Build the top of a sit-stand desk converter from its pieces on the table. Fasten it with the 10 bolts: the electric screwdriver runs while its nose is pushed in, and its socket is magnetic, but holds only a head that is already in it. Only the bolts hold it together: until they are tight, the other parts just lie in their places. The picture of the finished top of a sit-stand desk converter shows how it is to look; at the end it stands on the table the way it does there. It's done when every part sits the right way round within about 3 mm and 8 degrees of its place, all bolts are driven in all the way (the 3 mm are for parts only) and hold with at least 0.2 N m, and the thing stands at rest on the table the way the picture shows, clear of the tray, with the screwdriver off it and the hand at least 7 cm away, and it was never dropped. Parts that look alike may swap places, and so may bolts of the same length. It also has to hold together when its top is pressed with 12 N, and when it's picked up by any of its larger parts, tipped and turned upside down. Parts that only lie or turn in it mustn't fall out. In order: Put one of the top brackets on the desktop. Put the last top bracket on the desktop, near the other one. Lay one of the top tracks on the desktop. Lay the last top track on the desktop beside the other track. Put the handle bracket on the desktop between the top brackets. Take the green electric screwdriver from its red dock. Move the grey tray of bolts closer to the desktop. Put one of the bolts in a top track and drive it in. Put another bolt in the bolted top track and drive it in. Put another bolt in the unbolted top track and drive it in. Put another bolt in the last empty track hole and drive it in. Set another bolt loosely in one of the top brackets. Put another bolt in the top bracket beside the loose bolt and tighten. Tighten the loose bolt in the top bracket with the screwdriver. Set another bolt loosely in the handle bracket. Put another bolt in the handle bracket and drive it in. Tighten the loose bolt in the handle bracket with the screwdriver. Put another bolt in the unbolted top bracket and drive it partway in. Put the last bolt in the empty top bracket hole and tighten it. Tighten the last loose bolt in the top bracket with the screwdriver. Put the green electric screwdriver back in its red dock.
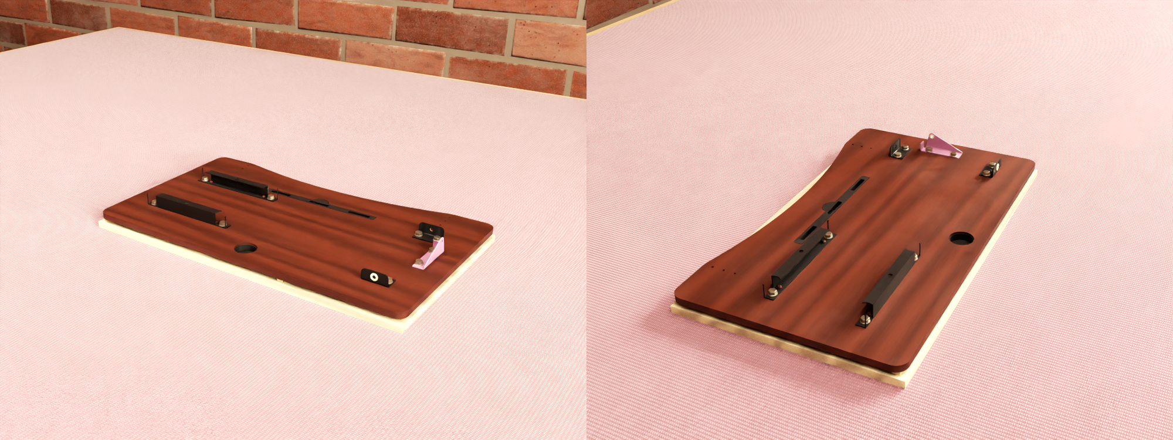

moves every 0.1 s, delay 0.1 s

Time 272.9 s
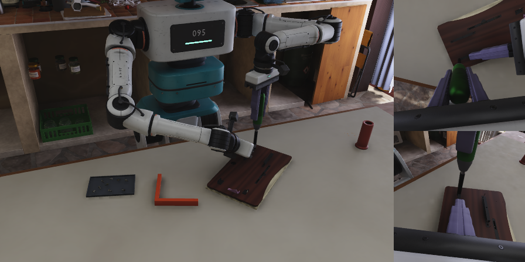C531 R551682524548558566581500441000e446628491 L556655534500600500429500430032e618588576

hold
hold
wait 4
L500503500
hold
L500502500
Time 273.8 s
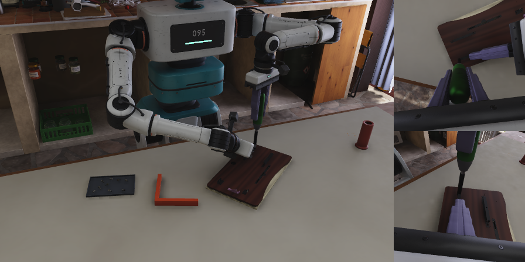C531 R551682524548557566581500441000e446628491 L556655534500600500429500430032e618588576

L500501500
L500500500
L500500500
L500500500
L500500500
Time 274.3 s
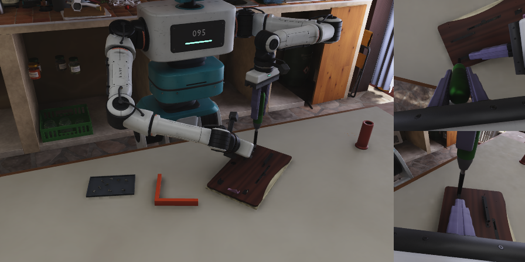C531 R551682524548557566581500441000e446628491 L556654534500600500429500430032e618588576

hold
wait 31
L500499500
L501498500
L500495500
L500492500
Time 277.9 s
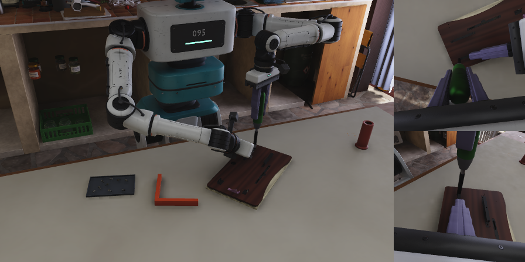C531 R551682524548557566581500441000e446628491 L556654534500600500429500430032e619588577

R499500500 L499488498
R499497499 L497487496
R497490497 L493484492
R494485493 L489482487
R487483488500501503500 L485481480
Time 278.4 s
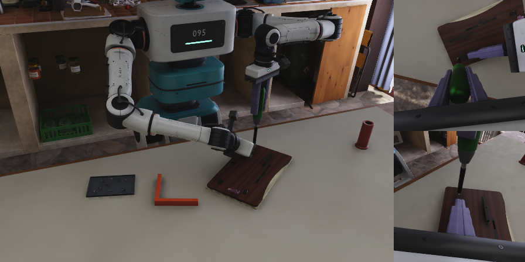C531 R550681524548558566581500441000e445627490 L555648532500600500429500430032e617585574

R479485485500503507509 L483482477
R469490483499506511500 L483484478
R461497481499508515500 L485487481
R454502480499511519500 L490491486
R450505480498512521500e470473495 L494494491e493493493
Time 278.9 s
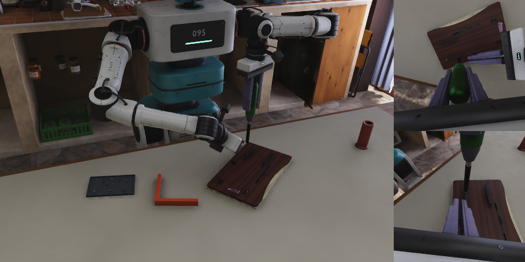C531 R534674514542568560572515433008e430615486 L545638521500600500429500430032e608580561

R449505480498513522500
R449505480497514521500
R449505480496515520500 L500499500
R450505479496516520500
R449505478495516520500
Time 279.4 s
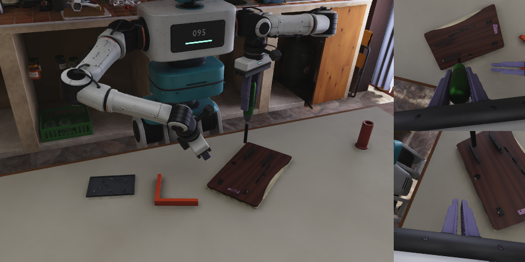C531 R505677504527584546540534415008e413603487 L544637519500600500429500430032e607578560

R449506478494516519500
R449505479493517517500e475484509
R449504479493518517500
R449504478492518516500
R449504478491518515500
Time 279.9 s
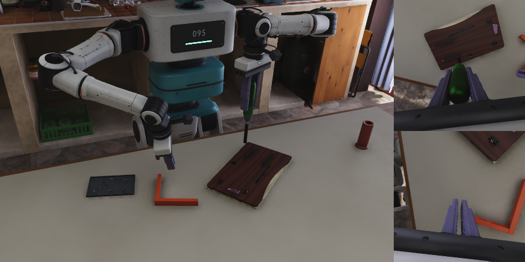C531 R476680492510595529498530405008e398595493 L544637519500600500429500430032e607579560

R448504478490518515500
R449504478490518514500
R454505480490517512500
R461507483491515510500e485497512
R471509487493511507500
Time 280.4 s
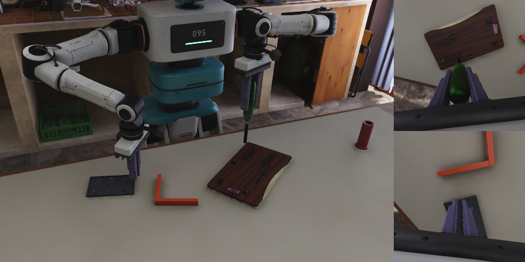C531 R449682481492599511460507409008e387594501 L544637519500600500429500430032e607578560

R481510492496507504500
R491510496498503502500
R497507499
hold
hold
